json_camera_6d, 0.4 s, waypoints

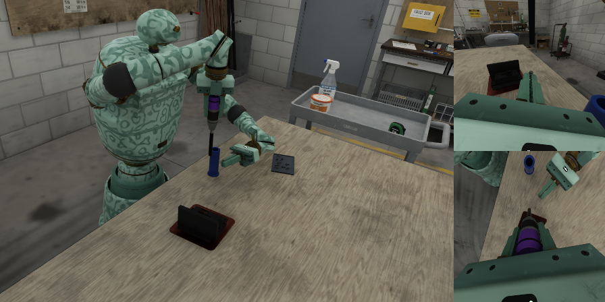R -44 -121 1087, -8 86 50, 99 1 14, 35. L -6 45 1230, -75 35 -56, -64 -20 74, 3. Base. Camera 784, 9 -86 -50
{"right": {"position": [-0.044, -0.121, 1.087], "rotation": [-0.116, -0.509, 0.853, 0.990, 0.013, 0.143], "gripper": 0.035}, "left": {"position": [-0.006, 0.045, 1.230], "rotation": [-0.150, -0.913, -0.380, -0.642, -0.202, 0.740], "gripper": 0.003}, "base": [0.000, 0.000, 0.000]}

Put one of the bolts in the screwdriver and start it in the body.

{"right": {"position": [-0.043, -0.111, 1.094], "rotation": [-0.117, -0.511, 0.852, 0.990, 0.013, 0.144], "gripper": 0.025}, "left": {"position": [-0.051, 0.052, 1.187], "rotation": [0.148, -0.882, -0.447, -0.670, -0.422, 0.611], "gripper": 0.000}, "base": [0.000, 0.000, 0.000]}
